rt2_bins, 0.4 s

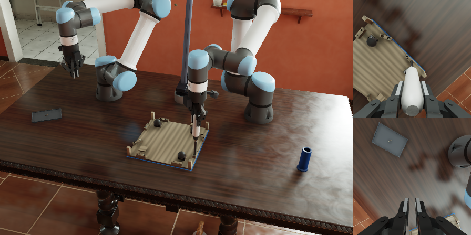R 338 -450 276, 0 0 -100, -87 50 0, 11. L 486 170 215, -1 1 -100, 75 66 0, 30. Camera 1724 401 1075, -80 -20 -56, -25 97 1

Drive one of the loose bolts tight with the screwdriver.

0 128 128 128 128 128 128 221 127 127 128 128 128 128 196
